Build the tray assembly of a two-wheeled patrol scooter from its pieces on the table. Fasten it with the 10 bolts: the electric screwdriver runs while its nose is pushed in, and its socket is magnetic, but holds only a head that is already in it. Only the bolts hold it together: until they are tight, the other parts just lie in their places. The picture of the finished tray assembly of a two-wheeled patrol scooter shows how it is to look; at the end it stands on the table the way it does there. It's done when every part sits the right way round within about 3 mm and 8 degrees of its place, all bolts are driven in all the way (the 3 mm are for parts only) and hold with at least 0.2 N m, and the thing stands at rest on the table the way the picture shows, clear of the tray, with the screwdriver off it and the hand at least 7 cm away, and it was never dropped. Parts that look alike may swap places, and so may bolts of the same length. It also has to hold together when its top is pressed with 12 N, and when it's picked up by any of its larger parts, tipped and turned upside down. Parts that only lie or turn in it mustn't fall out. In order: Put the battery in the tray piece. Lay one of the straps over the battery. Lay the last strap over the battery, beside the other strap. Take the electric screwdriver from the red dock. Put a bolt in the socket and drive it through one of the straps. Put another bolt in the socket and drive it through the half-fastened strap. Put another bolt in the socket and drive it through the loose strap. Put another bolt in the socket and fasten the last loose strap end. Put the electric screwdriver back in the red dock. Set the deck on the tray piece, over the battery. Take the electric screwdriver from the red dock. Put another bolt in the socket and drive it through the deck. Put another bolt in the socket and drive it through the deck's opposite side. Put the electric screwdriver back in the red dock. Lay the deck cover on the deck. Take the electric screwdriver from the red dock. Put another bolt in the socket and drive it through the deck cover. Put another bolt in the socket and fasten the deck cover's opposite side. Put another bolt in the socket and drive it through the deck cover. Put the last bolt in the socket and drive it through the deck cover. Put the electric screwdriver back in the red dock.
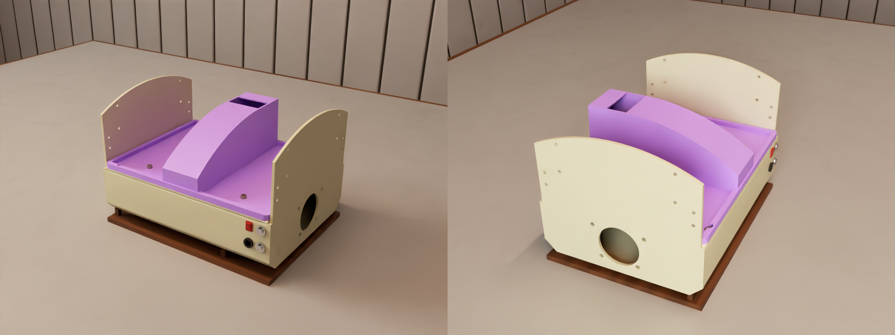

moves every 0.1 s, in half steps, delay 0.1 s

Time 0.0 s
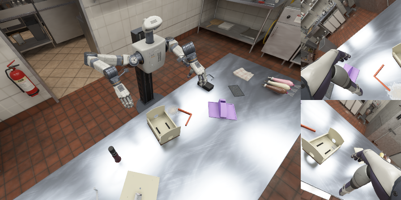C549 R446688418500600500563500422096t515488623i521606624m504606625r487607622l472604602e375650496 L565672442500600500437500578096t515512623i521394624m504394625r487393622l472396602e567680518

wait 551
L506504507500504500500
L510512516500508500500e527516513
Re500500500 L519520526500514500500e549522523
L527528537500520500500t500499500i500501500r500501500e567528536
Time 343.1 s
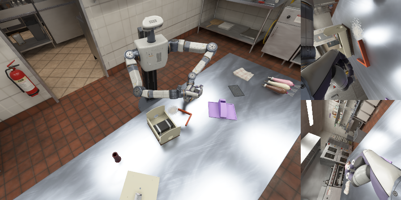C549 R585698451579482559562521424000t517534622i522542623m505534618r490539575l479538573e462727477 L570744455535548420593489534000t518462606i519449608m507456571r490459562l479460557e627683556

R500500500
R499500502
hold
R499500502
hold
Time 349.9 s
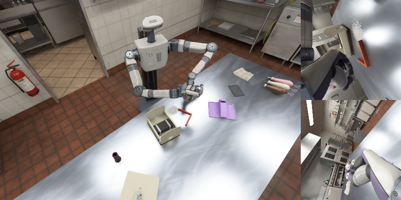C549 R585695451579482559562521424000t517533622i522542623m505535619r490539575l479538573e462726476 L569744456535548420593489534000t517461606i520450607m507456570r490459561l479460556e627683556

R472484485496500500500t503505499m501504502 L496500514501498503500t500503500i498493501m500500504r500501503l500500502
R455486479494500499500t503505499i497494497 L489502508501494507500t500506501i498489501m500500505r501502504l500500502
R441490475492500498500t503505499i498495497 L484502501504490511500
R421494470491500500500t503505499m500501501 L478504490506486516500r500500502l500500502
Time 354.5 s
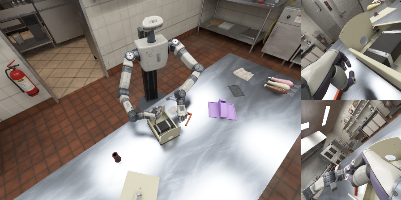C549 R505717419578498562562492422000t518530623i523542623m505541622r490539575l479537573e421735482 L541755414495596471492529595003t517466607i518439608m507456574r490460566l478461560e592709517

hold
hold
hold
hold
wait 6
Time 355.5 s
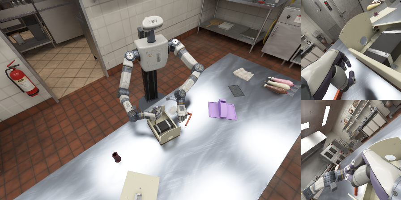C549 R505717419578498562562492422000t518530623i523542623m505541622r490539575l479537573e421735482 L541755414495596471492529595003t517466607i518439608m507456574r490460566l478461560e592709517

hold
hold
hold
hold
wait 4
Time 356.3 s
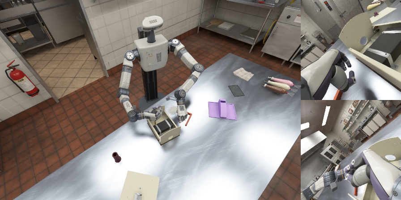C549 R505717419578498562562492422000t518530623i523542623m505541622r490539575l479537573e421735482 L541755414495596471492529595003t517466607i518439608m507456574r490460566l478461560e592709517

hold
Rt501505499
R500500500
hold
R500502500
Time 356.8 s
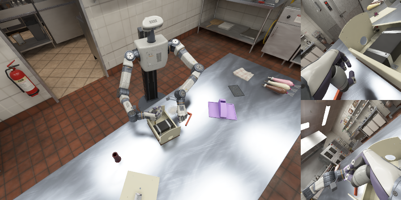C549 R505717419578498562562493422000t518531623i523542623m505541622r490539575l479537573e421735482 L541755414495596471492529595003t517466607i518439608m507456574r490460566l478461560e592709517

R498502499
R498502499
hold
R500500500
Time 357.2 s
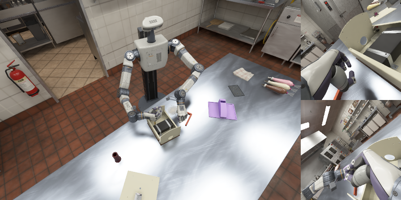C549 R505718419578498562562492422000t518531623i523542623m505541622r490539575l479537573e421735482 L541755414495596471492529595003t517466607i518439608m507456574r490460566l478461560e592709517

hold
R500500500
hold
R499500502
R500500500
hold
R500500500
hold
Ri498498499
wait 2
Ri500498499
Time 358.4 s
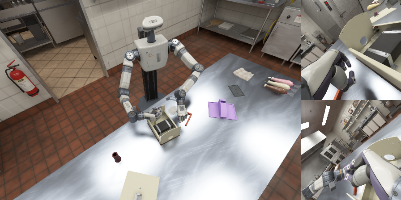C549 R505718419578498562562492422000t518531623i522543623m505541622r490539575l479538573e421735482 L541755414495596471492529595003t517466607i518439608m507456574r490460566l478461560e592709518

hold
hold
hold
Ri499497499
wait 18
Rt500504499
hold
hold
hold
hold
hold
hold
hold
hold
hold
hold
R500498500
hold
R500496500
R502496501
hold
hold
R502498501
R502500501
R499502502
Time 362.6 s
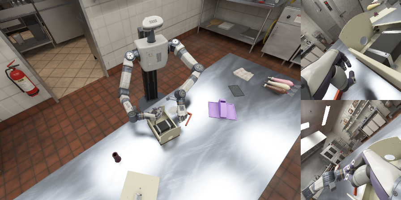C549 R505718419578498562562492422000t518531622i523543623m505541622r490539575l479538573e422735482 L541755414495596471492529595003t517466607i518439608m507456574r490460566l478461560e592709517

hold
hold
R500500500t501504499
R500500500i498496498
